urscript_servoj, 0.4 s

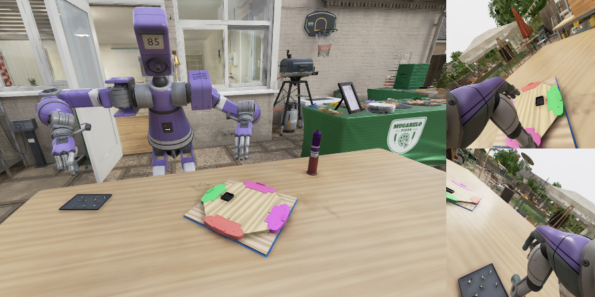R joints 116 102 -98 135 59 -31 29, 427 -303 139, 24 9 -97, 91 32 25, 37, tips 15 11 114, 15 83 114, 6 44 74, -10 40 66. L joints 7 57 31 136 65 -61 6, 427 305 143, 23 -9 -97, -91 33 -25, 96, tips 15 12 123, 21 -106 124, 4 -107 125, -12 -106 122. Torso joints 356. Base. Camera 1162 102 464, -92 17 -36, 19 98 -3
servoj([2.0301, 1.7804, -1.7190, 2.3637, 1.0251, -0.5389, 0.5054]) # right
rq_move(156) # right
set_thumb([0.015, 0.011, 0.114]) # right
set_index([0.015, 0.083, 0.114]) # right
set_middle([0.006, 0.044, 0.074]) # right
set_ring([-0.010, 0.040, 0.066]) # right
servoj([0.1231, 0.9923, 0.5387, 2.3666, 1.1293, -1.0652, 0.0972]) # left
rq_move(0) # left
set_thumb([0.015, 0.012, 0.123]) # left
set_index([0.021, -0.106, 0.124]) # left
set_middle([0.004, -0.107, 0.125]) # left
set_ring([-0.012, -0.106, 0.122]) # left
set_torso([0.356])
set_base([0.000, 0.000, 0.0000])

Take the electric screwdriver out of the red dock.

servoj([0.0596, 1.0422, 0.7594, 2.2270, 1.3380, -1.2335, -0.0481]) # left
set_thumb([0.016, 0.012, 0.122]) # left
set_ring([-0.013, -0.106, 0.122]) # left
